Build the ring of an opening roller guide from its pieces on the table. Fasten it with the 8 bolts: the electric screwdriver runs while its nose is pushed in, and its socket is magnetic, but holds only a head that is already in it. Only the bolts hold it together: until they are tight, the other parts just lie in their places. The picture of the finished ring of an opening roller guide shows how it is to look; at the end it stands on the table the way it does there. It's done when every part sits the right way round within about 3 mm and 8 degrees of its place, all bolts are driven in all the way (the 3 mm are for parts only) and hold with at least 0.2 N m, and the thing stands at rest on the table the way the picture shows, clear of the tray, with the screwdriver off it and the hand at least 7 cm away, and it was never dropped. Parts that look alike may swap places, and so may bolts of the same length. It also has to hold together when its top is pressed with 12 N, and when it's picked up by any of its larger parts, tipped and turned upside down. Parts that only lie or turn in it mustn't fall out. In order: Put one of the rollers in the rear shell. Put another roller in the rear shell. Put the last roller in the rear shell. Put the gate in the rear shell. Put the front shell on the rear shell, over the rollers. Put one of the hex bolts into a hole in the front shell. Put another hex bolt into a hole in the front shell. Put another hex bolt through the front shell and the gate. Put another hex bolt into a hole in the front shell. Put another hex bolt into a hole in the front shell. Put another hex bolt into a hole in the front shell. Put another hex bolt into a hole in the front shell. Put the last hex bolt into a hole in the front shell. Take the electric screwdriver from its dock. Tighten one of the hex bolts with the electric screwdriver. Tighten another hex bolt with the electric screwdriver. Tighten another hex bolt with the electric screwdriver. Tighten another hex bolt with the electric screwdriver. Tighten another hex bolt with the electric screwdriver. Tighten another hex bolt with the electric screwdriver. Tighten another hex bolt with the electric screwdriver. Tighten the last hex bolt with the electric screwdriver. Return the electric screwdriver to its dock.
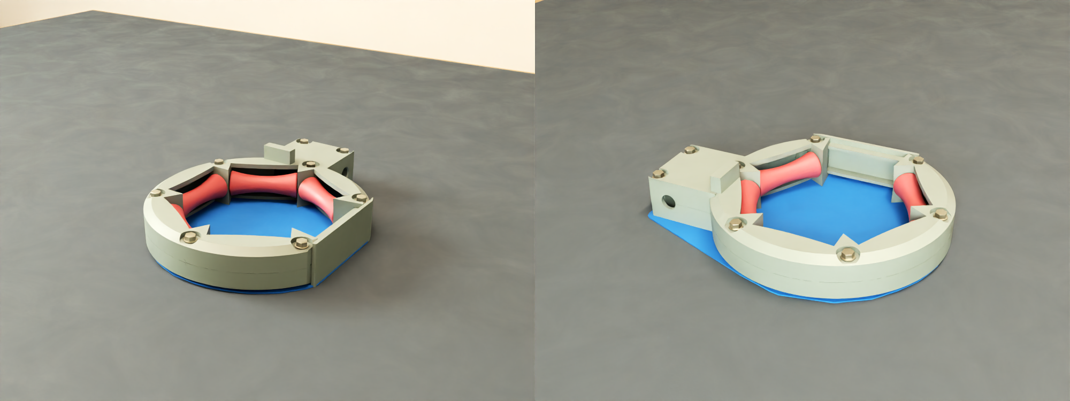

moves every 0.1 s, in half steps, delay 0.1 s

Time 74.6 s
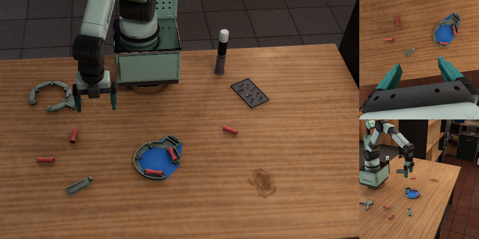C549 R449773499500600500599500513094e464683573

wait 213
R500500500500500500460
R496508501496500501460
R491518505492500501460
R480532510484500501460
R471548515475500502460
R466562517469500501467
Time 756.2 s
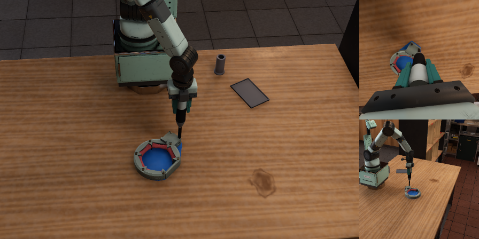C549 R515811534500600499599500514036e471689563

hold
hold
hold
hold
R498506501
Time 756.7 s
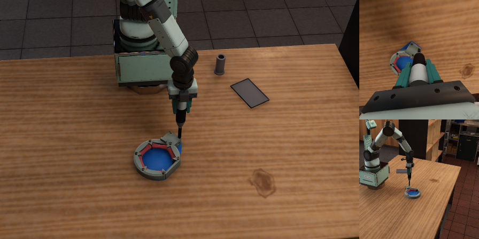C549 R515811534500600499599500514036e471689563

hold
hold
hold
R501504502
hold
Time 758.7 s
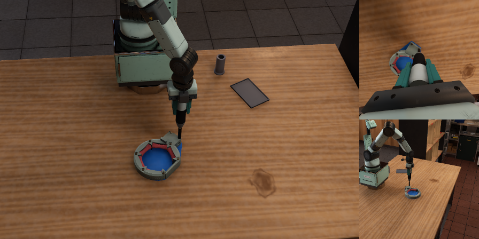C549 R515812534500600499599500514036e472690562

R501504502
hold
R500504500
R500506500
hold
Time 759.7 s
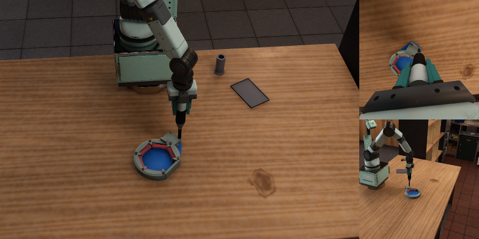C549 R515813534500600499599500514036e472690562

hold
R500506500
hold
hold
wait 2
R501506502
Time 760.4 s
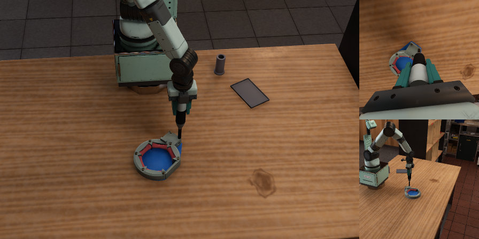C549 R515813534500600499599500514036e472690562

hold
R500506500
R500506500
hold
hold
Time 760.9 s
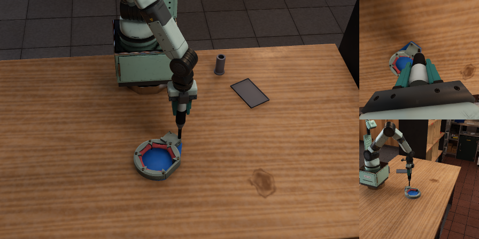C549 R515813534500600499599500513036e472690562

hold
hold
hold
hold
hold
R503506501501500502500
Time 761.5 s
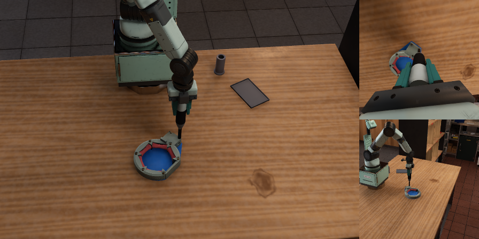C549 R515813534500600499599500513036e472690562

R511500503499500509500
R520496504497500516500
R532500507498500526500
R542504506496500533500
R544508507495500537500e586536481
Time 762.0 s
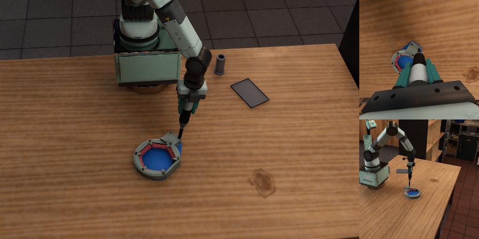C549 R521813535485599497598516513036e482691562

R544512507495500537500
R540514508496500535500
R534512508496500528500
R520500504499500515500
R509484501503500501500
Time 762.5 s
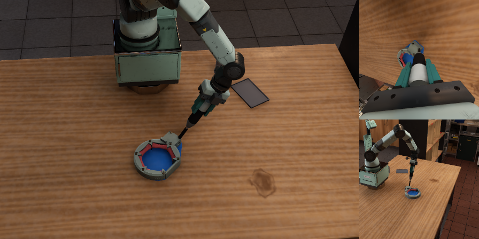C549 R531815537456589492589545512036e504701558

R509468501503500495500
R511456503501500491500
R516448505501500491500
R522444510501500491500
R532438521501500491500
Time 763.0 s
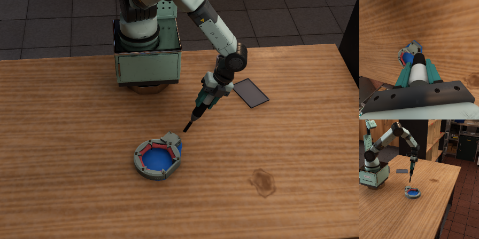C549 R535805538462592494591539513036e501697561

R539438536501500489500
R540448554501500491500
R541458569501500491500e497474537
R536470581501500491500
R530480589501500489500
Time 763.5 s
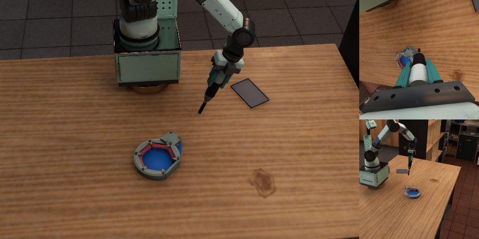C549 R545792551471595495595530513036e499688571

R530486593501500489500
R528488594501500491500
R526492597501500491500e504486532
R525494593501500491500
R524496597503500491500
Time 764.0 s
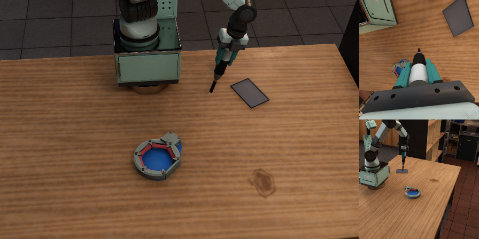C549 R553789577480598496597521513036e500682582

R525494599503500489500
R525494599501500489500
R522494596501500491500
R518494597503500491500
R516494598503500489500
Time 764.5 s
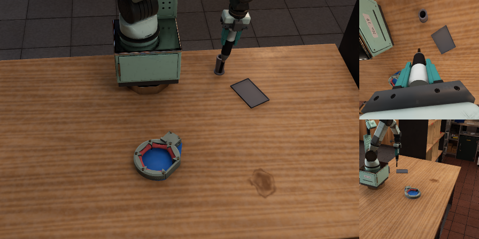C549 R559788604489599498598511514036e503679592

R511494599501500489500e510494532
R504496597501500491500
R495502592502500493500
R489512579502500493500
R486524555
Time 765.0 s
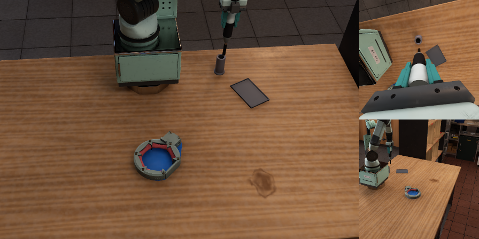C549 R560789630498600499599502514036e506678601

R489528531501500497500
R493524513
R499516504
R501506502
hold
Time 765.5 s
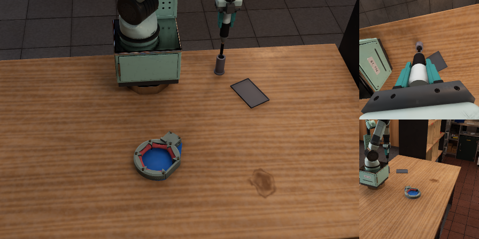C549 R558795636500600499599500514036e510679604

R499498498
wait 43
R500500500
R500506500
R500516500
R500528500
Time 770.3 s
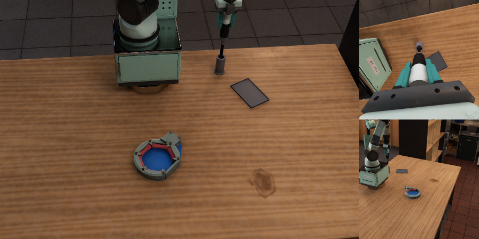C549 R558796636500600499599500514036e511679604

R501538502
R498546501
R499550498
R500552500
R501540502e535522504
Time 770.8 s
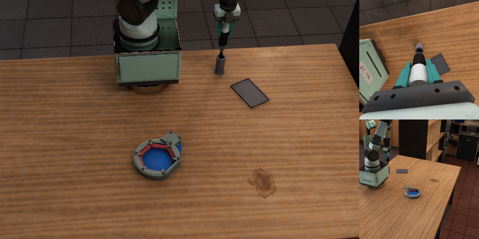C549 R558807636500600499599500514036e520684604

R500528500
R500514500
hold
R500498500
hold
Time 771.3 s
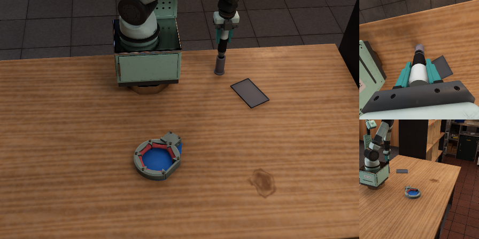C549 R558815636500600499599500514036e526688605

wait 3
R500502500
R502506499
R502506499
R500506500499500498500
R500506500
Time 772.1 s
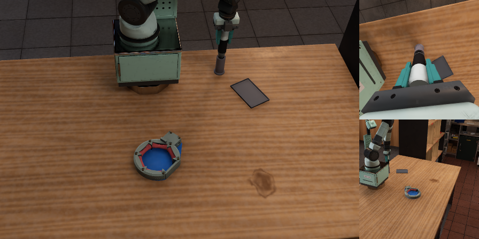C549 R559816636500600499599501514036e527689605

R501506502
R500506500
R500508500
hold
hold
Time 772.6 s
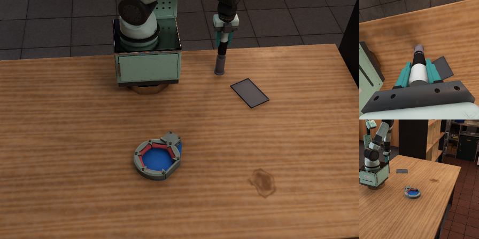C549 R559818636500600499599500514036e529690607

hold
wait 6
R500498500500500500524
R501502502
hold
hold
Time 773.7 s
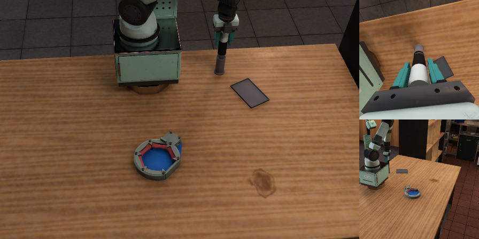C549 R559819636500600499599500514058e529690607

hold
R499494498
R500486500
R500472500
R500456500
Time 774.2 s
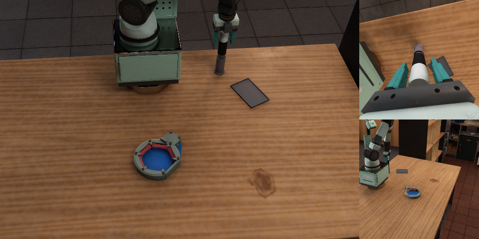C549 R559817636500600499599500514060e528689607

R500444500
R500436500
R498438501
R496442501
R496454501
